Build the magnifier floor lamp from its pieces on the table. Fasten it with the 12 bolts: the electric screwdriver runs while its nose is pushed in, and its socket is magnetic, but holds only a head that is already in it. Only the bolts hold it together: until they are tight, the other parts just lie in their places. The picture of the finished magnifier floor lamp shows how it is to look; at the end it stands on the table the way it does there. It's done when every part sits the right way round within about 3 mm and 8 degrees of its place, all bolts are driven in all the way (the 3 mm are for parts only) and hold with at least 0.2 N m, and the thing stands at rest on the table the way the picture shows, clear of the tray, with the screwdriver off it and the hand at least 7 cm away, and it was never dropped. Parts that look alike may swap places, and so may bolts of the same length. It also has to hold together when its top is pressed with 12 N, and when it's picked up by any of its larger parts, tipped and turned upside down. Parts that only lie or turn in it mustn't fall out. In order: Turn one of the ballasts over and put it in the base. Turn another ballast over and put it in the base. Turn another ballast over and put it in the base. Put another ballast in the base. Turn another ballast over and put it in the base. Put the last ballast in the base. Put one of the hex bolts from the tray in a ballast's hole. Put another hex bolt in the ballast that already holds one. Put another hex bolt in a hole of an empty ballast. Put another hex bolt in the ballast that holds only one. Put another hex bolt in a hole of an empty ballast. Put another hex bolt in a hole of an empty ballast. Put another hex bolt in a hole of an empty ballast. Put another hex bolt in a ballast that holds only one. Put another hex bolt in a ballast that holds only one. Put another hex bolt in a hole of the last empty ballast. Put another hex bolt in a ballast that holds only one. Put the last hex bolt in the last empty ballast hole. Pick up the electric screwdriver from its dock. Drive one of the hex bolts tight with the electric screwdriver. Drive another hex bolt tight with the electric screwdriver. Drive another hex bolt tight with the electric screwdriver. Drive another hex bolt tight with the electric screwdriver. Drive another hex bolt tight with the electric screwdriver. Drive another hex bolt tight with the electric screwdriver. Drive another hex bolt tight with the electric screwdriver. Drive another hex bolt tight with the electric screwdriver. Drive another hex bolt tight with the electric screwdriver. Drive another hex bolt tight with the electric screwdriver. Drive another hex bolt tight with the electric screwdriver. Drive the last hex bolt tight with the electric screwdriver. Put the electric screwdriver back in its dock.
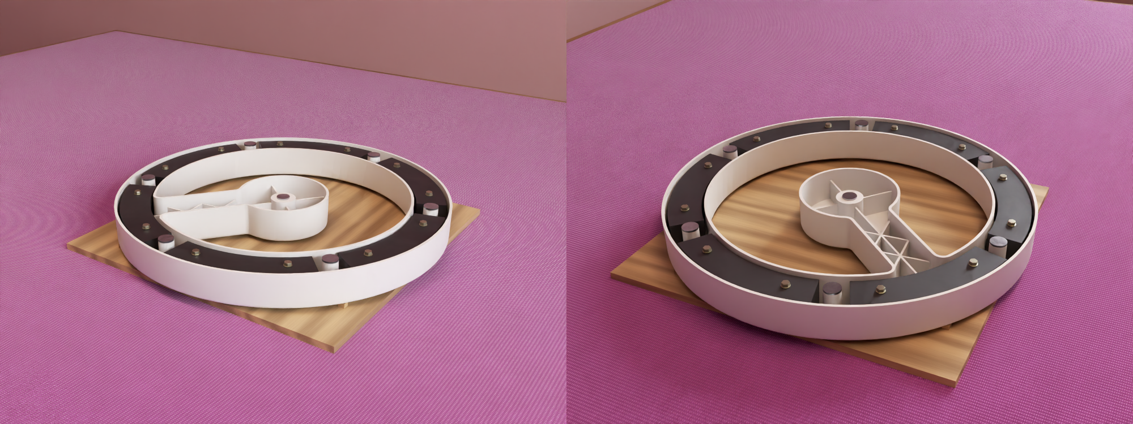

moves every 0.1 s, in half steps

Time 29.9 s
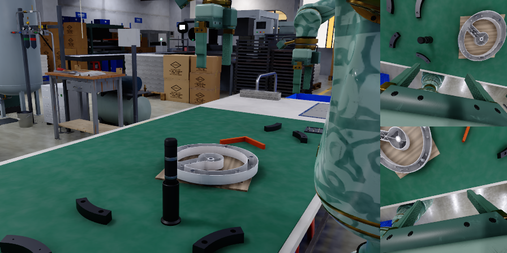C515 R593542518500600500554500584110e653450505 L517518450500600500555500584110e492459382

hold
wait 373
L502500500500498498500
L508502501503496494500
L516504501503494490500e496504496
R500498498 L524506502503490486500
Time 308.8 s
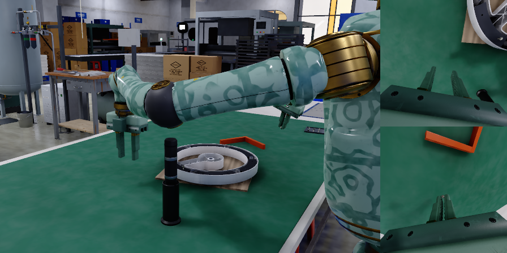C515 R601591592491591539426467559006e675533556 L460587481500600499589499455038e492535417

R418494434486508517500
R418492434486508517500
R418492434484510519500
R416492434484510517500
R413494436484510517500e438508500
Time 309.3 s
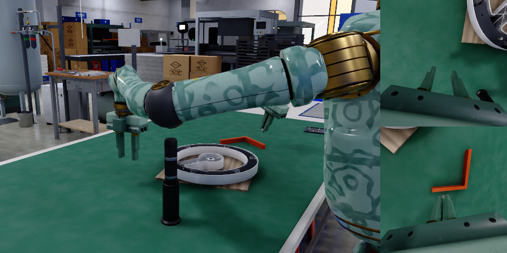C515 R578589573478594528438465570006e660537558 L460587481500600499589499455038e492535417

R413496436484510517500
R413496436484508517500
R414494434484508517500
R414494432484510517500
R416494432484510517500
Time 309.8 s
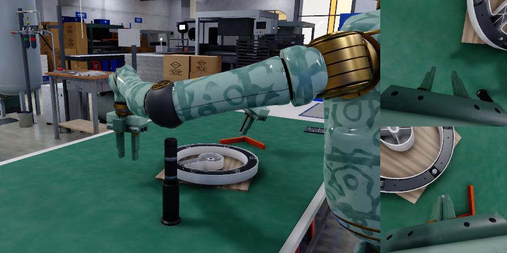C515 R551588553465593515452469582006e641541555 L460587481500600499589499455038e493535417

R418496432485510515500
R418496434483508515500
R417498436482508516500
R417498436482510516500
R417498436483510515500
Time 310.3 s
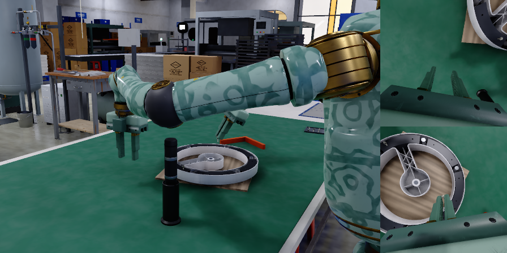C515 R528587535454589504463477590006e623545547 L460587481500600499589499455038e493535417

R418500434483508515500
R421500437483508515500
R419500437481508514500
R419498437481508514500
R419498437483510513500
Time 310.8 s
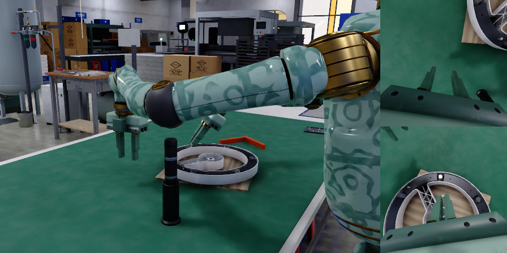C515 R505587517443582492473491596006e606548533 L460587481500600499589499455038e493535417

R423500441483508513500
R440514454487506511500
R460526472491504507500
R481526486
R496522496
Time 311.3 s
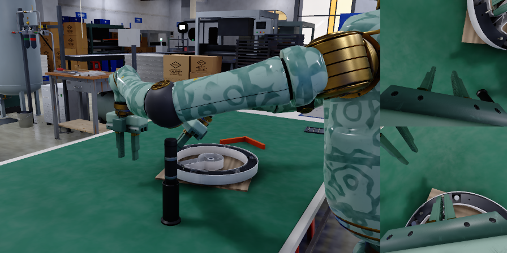C515 R490592506437577486478500598006e596549520 L460587481500600499589499455038e493535417

hold
hold
R502500502
hold
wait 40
R502500498
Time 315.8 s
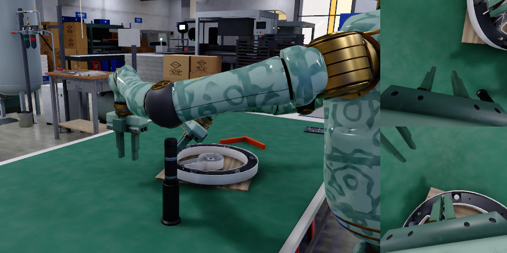C515 R490593506437577486478500598006e596550520 L460587481500600499589499455038e493535417

R502504498
R500506500
R500504498
hold
R502502498
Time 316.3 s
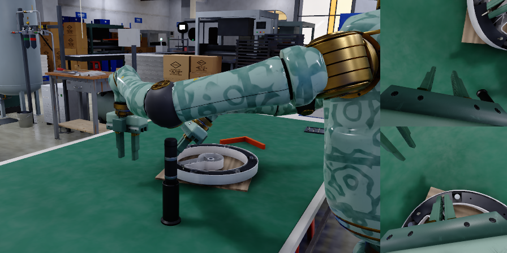C515 R490595506437577486478500598006e596550520 L460587481500600499589499455038e493535417

hold
R502502500
R502504500
hold
R502502498
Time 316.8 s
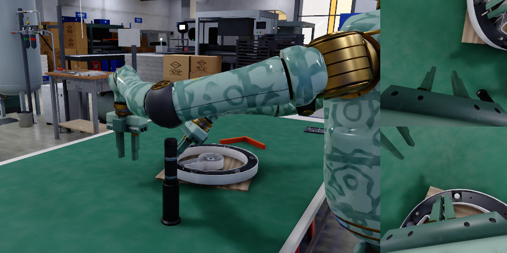C515 R491596506437576486478499598006e597551520 L460587481500600499589499455038e493535417

R502502498
R502502498
hold
hold
hold
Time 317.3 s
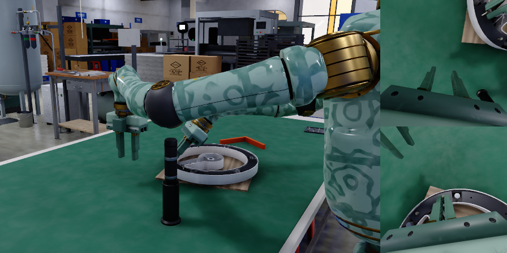C515 R491596506437576486478499598006e597551520 L460587481500600499589499455038e493535417

hold
hold
hold
hold
R502498498500500500515
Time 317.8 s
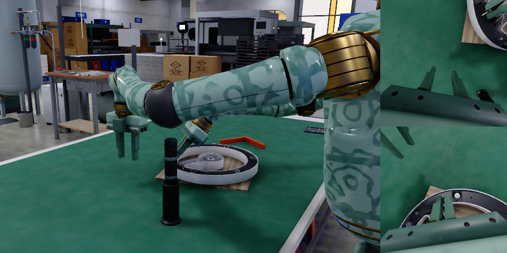C515 R491596506437576486478499598006e597551520 L460587481500600499589499455038e493535417

R502498498500500500506
hold
R500500502
R500494502
R500482498
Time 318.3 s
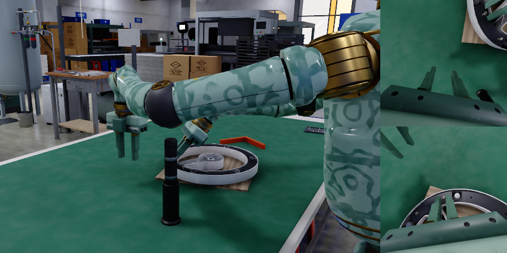C515 R491596506437577486478499598012e597551520 L460587481500600499589499455038e493535417

R510474505504500498500
R530468521506498497500
R551472537511496493500
R572488549515494487500e547492560
R585500556517492485500
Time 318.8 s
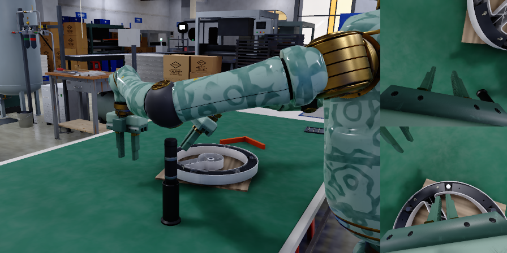C515 R501590513442581492475492597012e604549530 L460587481501600499589499455038e493535417

R587506558517492485500
R591506560518492484500
R591506558518492484500
R593504561518492484500
R593506563518492482500
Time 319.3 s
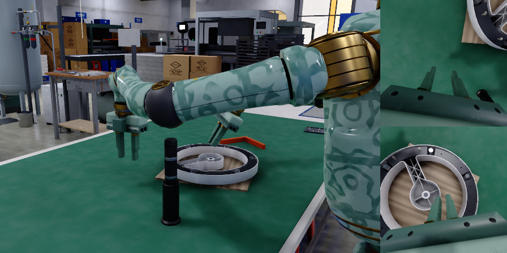C515 R526591530453588502467480592012e621548545 L460587481501600499589499455038e493535417

R593506563516492481500
R591504562516492481500
R589502562516492481500
R591502564516490481500
R592502567516490481500
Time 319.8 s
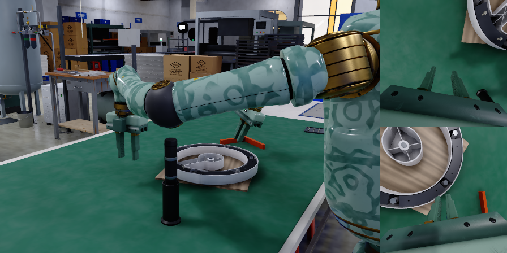C515 R551592548467594514455472585012e639543554 L460587481501600499589499455038e493535417

R593502565516492481500
R593502563514492481500
R591502562514492481500
R591504560514492481500
R593504561514490481500
